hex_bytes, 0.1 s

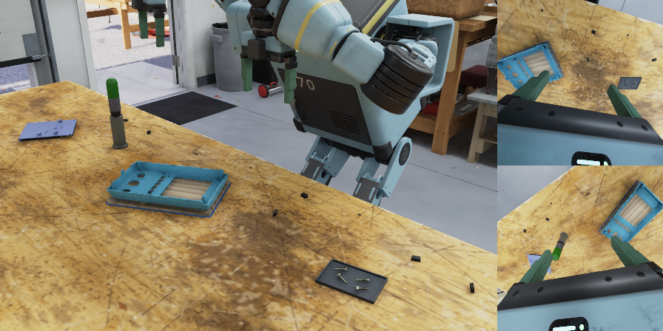R -261 258 1322, -3 100 -1, 51 1 -86, 110. L 38 311 1009, 0 100 0, 70 0 -71, 110. Base. Camera 597, 0 44 90, 100 1 0

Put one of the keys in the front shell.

7BF75884B8097E591D000800800800800800800000800800800
